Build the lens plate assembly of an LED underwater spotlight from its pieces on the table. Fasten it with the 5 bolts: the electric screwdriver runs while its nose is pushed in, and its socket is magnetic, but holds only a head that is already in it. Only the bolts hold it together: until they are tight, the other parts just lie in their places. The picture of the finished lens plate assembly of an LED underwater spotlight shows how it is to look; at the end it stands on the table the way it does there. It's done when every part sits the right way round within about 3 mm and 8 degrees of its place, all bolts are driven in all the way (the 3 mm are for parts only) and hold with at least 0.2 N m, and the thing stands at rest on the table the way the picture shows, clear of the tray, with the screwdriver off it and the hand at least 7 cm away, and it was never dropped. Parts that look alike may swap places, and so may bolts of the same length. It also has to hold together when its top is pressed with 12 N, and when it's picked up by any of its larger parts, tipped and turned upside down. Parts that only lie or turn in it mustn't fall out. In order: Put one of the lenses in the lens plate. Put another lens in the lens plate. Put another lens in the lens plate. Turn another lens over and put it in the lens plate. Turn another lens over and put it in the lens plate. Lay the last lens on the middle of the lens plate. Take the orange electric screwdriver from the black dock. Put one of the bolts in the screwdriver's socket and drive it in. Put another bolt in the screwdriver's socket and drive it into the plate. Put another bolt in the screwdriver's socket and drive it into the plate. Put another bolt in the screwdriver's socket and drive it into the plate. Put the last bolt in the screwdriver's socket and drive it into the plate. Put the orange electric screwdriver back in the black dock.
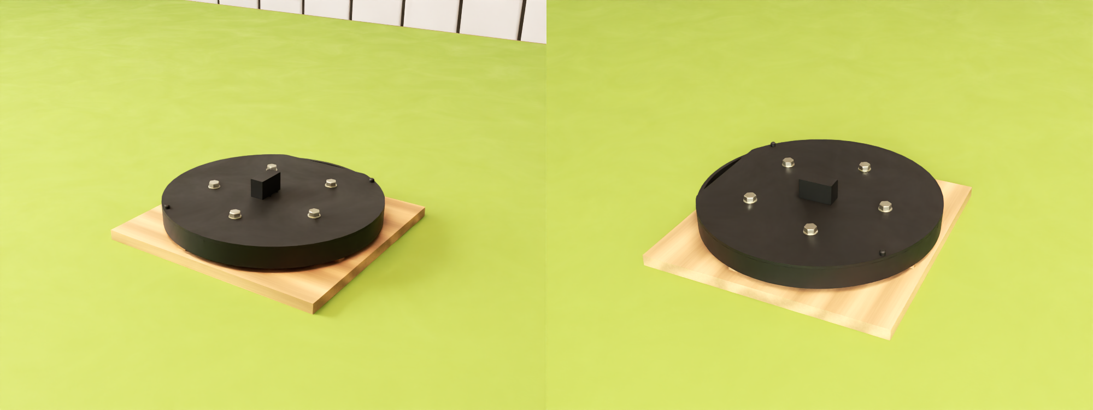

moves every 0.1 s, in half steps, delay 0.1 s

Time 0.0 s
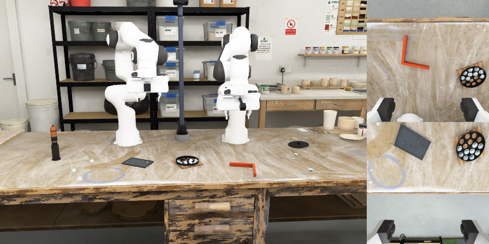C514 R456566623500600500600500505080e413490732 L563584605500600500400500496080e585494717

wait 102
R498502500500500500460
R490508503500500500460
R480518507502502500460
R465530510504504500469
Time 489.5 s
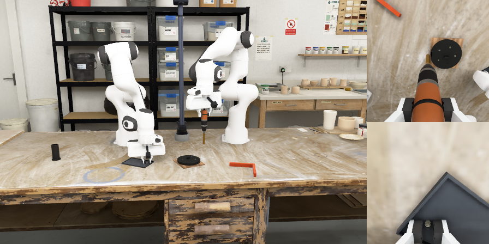C514 R449654643500600499402500482012e410508684 L527590646500600501411500455032e582490740

R498484504500500500503
R497480508500500500503
R497480512500498500503
R495482510500498500497
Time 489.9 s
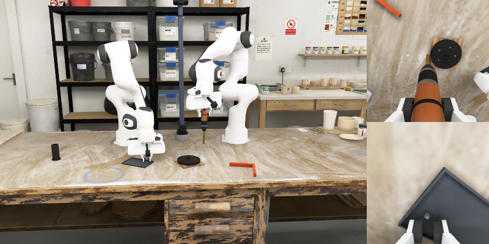C514 R449651643500600499402500482013e410506686 L527590646500600501411500455032e582490740

R495488508
R498494504
hold
hold
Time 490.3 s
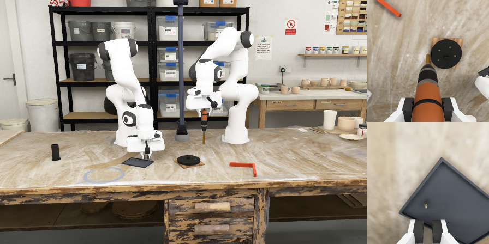C514 R448648645500600499402500481010e409503690 L527590646500600501411500455032e582490740

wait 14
R502502500
R504506500
R504508500
R502510500
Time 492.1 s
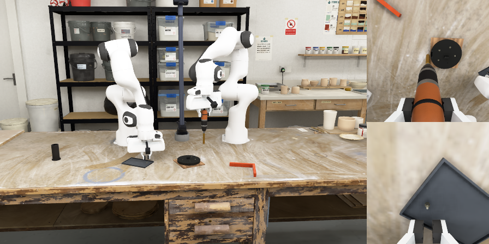C514 R449649645500600499402500481010e409504689 L527590646500600501411500455032e582490740

R500510500
R500510500
R500508500
R500508500
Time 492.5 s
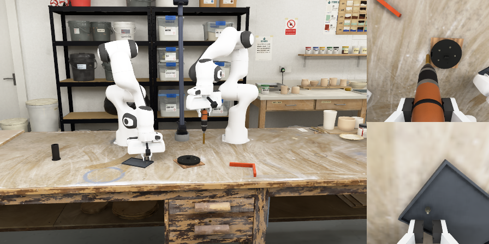C514 R449651645500600499402500481010e410505687 L527590646500600501411500455032e582490740

R500506500
R502506500
R502504500
hold
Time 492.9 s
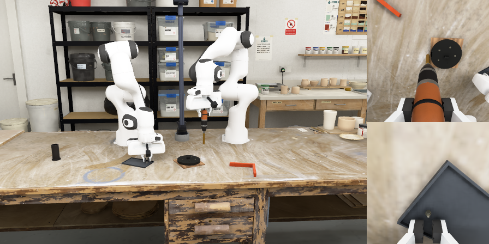C514 R449653645500600499402500481010e410506686 L527590646500600501411500455032e582490740

R498502500
R498504500
hold
R500502500
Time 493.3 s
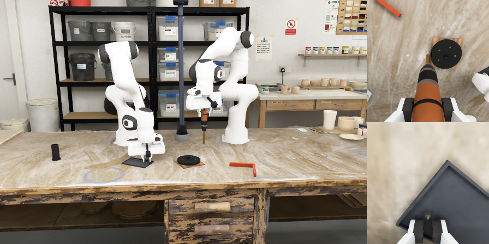C514 R449653645500600499402500481010e410507685 L527590646500600501411500455032e582490740

hold
R500502500
R502502500
hold
R500502502
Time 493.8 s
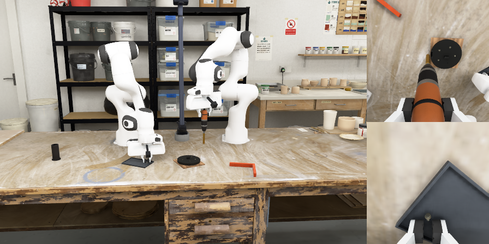C514 R449654645500600499402500481010e411507685 L527590646500600501411500455032e582490740

R500504502
R500504502
R500504500
R500500500
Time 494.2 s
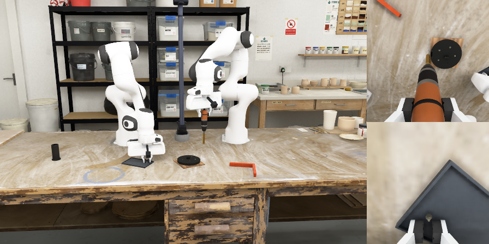C514 R449654645500600499402500481010e411507684 L527590646500600501411500455032e582490740

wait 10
R498500498
R498500496
hold
hold
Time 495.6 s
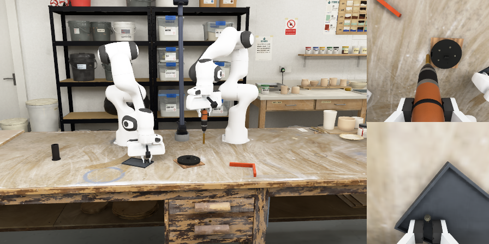C514 R449654645500600499402500481010e411507684 L527590646500600501411500455032e582490740

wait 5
R500500500500500498490
hold
hold
hold
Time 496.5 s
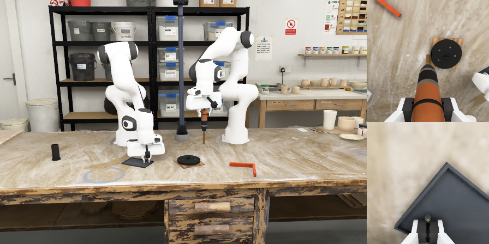C514 R449654645501600499402501481002e410507684 L527590646500600501411500455032e582490740

hold
hold
hold
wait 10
R500496500
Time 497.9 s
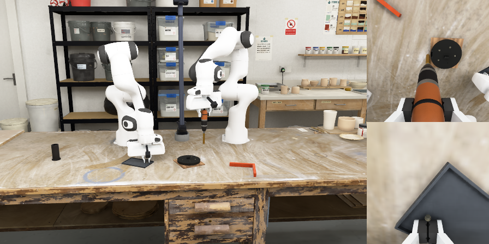C514 R449654645501600499402500481002e410507684 L527590646500600501411500455032e582490740

R500486500
R500474500500502500500
R500458498500508500500
R502450498500516500500
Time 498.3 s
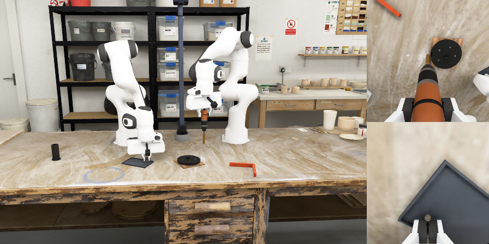C514 R449650645501600499402501482002e409506687 L527590646500600501411500455032e582490740

R504460498500532500500
R504476498500546500500
R504488498500554502500
R506492498498554502500
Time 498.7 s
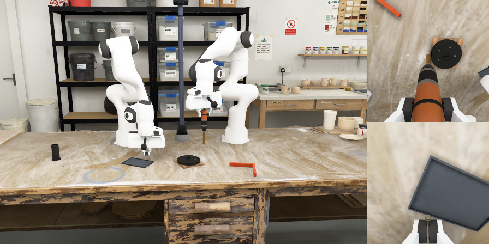C514 R450643644501600499400501508002e410500695 L527590646500600501411500455032e582490740

R508496499498554502500
R506498496498554500500
R504500496498554500500
R502500496498556502500
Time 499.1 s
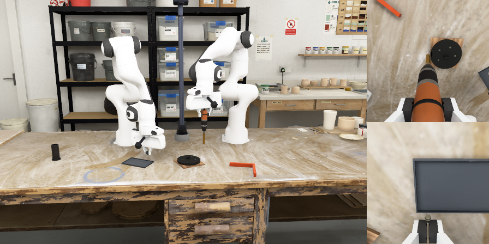C514 R451642644499600498412500547002e413499697 L527590646500600501411500455032e582490740

R504498496496556504500
R504498496496554504500
R506498498498554502500
R506498496498556502500
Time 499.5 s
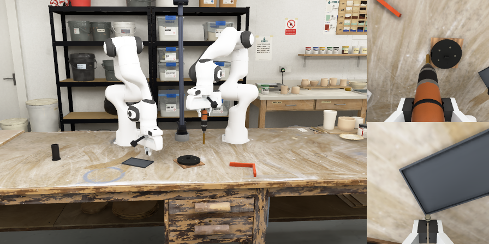C514 R452642644496600496438500578002e416499697 L527590646500600501411500455032e582490740

R506498496498556504500
R504500498498554504500
R506500498500554504500
R508500499500556506500
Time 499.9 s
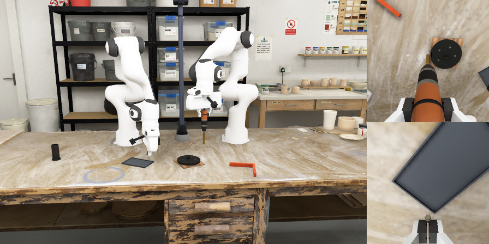C514 R453642643493600497475501597002e419499698 L527590646500600501411500455032e582490740

R508498497500556506500
R508498499500554506500
R508496499502556506500
R508496499502556506500
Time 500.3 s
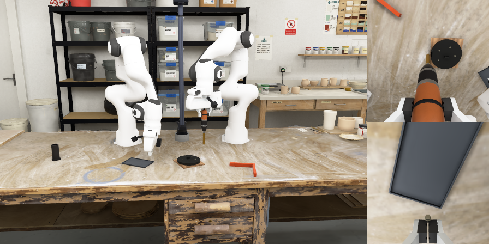C514 R455642643489599501516500599002e421499698 L527590646500600501411500455032e582490740

R508498499502554506500
R508500497503554508500
R508500497505556508500
R506498494506556506500
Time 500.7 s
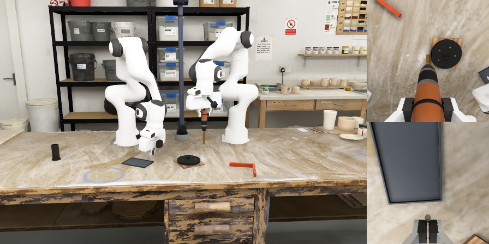C514 R457641642486599509554500584002e423500698 L527590646500600501411500455032e582490740

R506498498506554506500
R508498499508554507500
R510498499510554507500
R510498497510554507500
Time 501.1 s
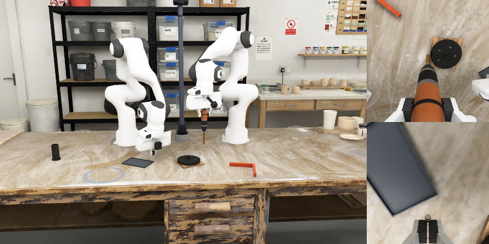C514 R458641642487597519583500555002e424501696 L527590646500600501411500455032e582490740

R508498497512554505500
R508498497514554503500
R510498497514554503500
R512498497514554501500
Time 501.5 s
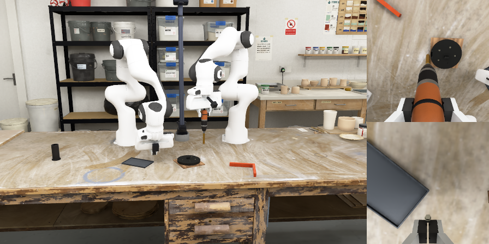C514 R460641641494595531598500518002e425503693 L527590646500600501411500455032e582490740

R510498497516554499500
R510496495518554497500
R514496497520552497500
R516498497520552495500
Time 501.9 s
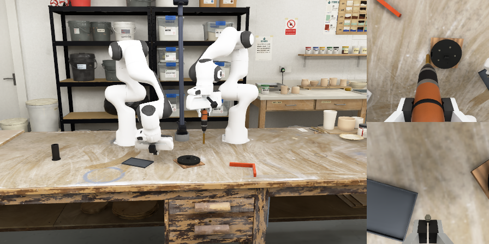C514 R463640640509590542598500479002e424504691 L527590646500600501411500455032e582490740

R516498497521552491500
R516494495521550487500 L496498500
R516494493521550485500 L488500499
R516494493523548481500 L474502496
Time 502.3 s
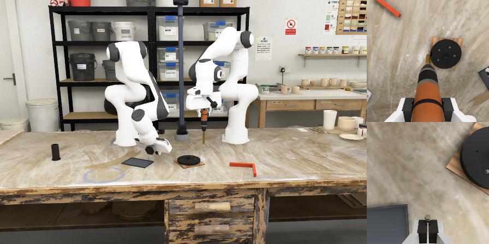C514 R466639639531582547583500444002e422506688 L527590646500600501411500455032e582490740

R516494493524548477500 L456504491
R517494489522546473500 L439508488
R519496491522542469500 L429510487
R518496493524538465500 L423512487
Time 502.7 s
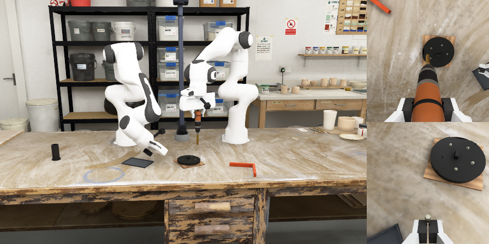C514 R470638637559567544560500420002e418508684 L517591644500600501411501455032e580491735

R521492491523534459500 L421510487
R521492491521530457500 L420510491
R520494493519522459500 L426506491
R524498498514514465500 L434506492
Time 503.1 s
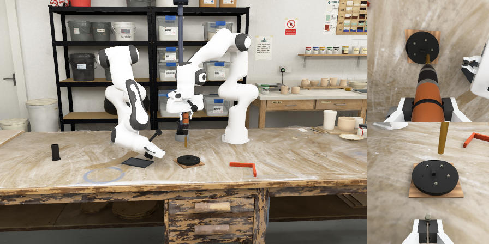C514 R474637635584541536539500408002e412513678 L501594642501600501411501455032e574494724

R532502504510508475500 L452504491
R539506511505504484500 L472504494
R551508517
R551510519 L498500500
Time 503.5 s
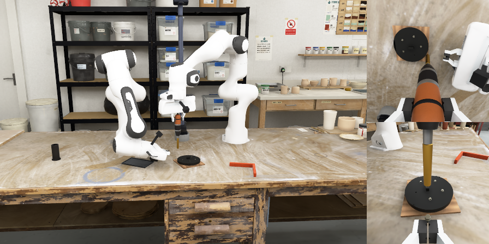C514 R481637636591525534535500406002e409519672 L492595641500600501411501455032e571496717

R539508515
R524508508500502500500
hold
hold
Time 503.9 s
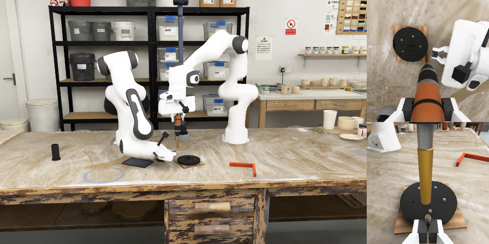C514 R489639639591524533534500406002e412521671 L492595641500600501411500455032e570496717

hold
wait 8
L498498498
L492500495
L484502493
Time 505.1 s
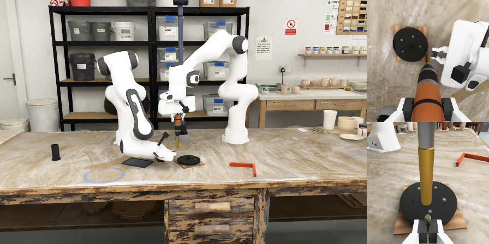C514 R489639639591524533534500406002e412521671 L492595640500600501411500455032e570496717

L482504493
L486506495
L494506496
R500498500 L498504498
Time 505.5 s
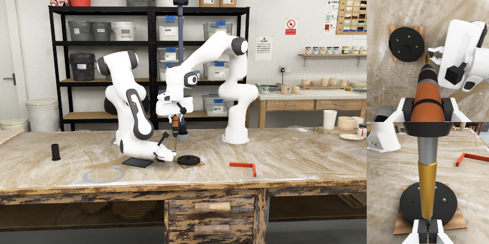C514 R489639639591524533534500406002e412521671 L489596639500600501411500455032e569498714

hold
L500500500
hold
hold
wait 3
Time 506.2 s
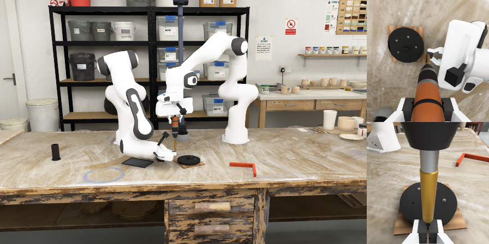C514 R489639639591524533534500406002e412521671 L489597639500600501411500455032e569498713

hold
hold
L502498500
L502496500
L502498500
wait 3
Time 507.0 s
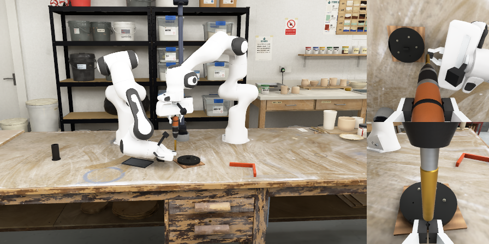C514 R489639639591524533534500406002e412521671 L489597639500600501411500455032e569498714

L500500500
L502502500
hold
hold
hold
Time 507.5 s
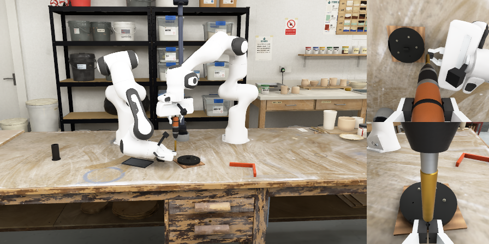C514 R489639639591524533534500406002e412521671 L489597639500600501411500455032e569498714

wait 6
L500500500500512498500
L500500500500526498500
L500500498500546500500
R500500500 L500500498500564500500
L500500498498574500500
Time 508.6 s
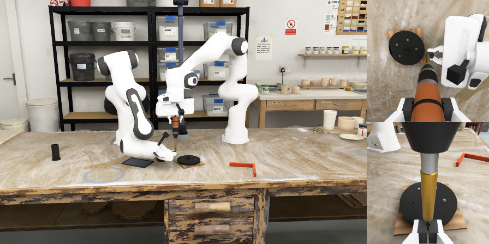C514 R489639639591525533534500406002e412521671 L489597639500600501404500472032e569498713

L500498500498576498500
L500498500498576500500
L500500500498576500500
L500500500500576500500
